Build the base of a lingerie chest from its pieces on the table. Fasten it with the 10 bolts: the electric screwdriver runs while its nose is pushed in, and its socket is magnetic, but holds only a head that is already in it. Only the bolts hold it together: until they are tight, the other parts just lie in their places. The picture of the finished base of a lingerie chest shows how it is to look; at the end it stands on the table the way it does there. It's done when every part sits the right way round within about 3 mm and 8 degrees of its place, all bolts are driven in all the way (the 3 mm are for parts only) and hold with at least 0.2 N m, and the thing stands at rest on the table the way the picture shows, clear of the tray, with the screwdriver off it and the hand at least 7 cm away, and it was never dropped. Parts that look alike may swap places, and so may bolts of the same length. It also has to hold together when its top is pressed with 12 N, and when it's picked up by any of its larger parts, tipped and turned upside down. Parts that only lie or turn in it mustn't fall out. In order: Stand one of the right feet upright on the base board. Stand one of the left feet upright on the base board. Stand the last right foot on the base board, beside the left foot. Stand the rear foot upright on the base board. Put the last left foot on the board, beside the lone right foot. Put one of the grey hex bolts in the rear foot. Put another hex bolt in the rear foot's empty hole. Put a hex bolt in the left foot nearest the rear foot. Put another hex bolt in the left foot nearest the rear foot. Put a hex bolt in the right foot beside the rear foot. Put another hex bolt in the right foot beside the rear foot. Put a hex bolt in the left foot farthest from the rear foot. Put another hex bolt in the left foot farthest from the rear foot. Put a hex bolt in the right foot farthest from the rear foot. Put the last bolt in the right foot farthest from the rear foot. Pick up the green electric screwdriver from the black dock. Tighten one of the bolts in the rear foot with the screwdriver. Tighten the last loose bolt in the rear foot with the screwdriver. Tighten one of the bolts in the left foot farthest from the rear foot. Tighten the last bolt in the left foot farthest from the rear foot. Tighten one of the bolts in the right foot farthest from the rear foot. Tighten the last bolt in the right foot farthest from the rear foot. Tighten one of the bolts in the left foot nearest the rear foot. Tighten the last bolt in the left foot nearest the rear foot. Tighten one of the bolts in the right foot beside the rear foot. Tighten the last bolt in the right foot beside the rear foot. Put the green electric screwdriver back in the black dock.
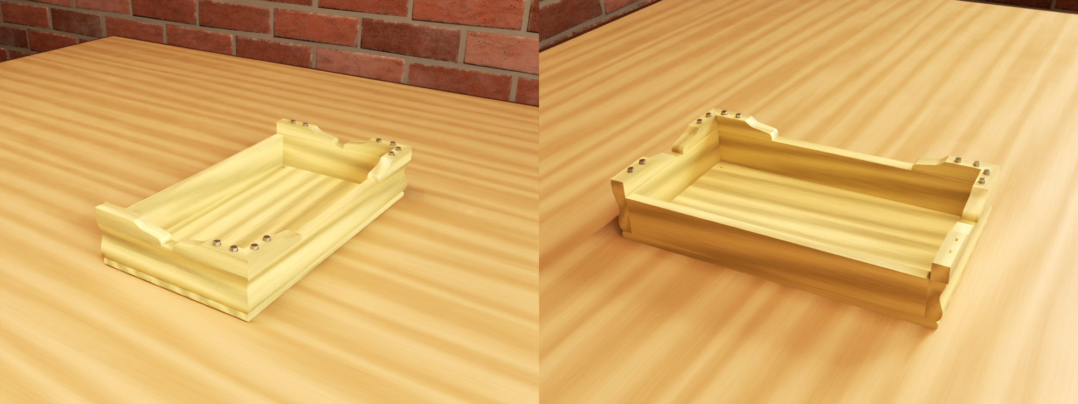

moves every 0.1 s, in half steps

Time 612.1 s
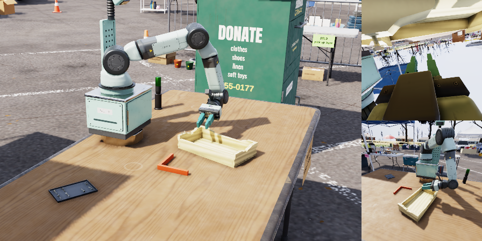C519 R524664692459535416590500456028e518570730

R464504408519536491500
R458506409519536489500
R456506412518536487500
R454504414516536485500
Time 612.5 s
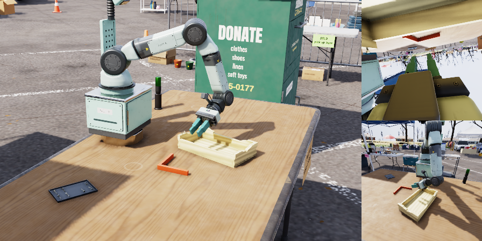C519 R516665675444548432577500436028e516563709

R451502418514534486500
R447502421514534486500
R443504420514534484500e459470405
R444504424512532484500
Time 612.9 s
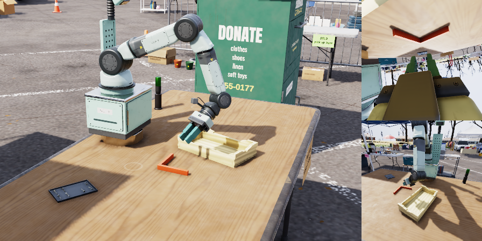C519 R503666656435562457555500417028e508556689

R442504424511534482500
R440502424509534482500
R437502429507532483500
R431504430507532481500
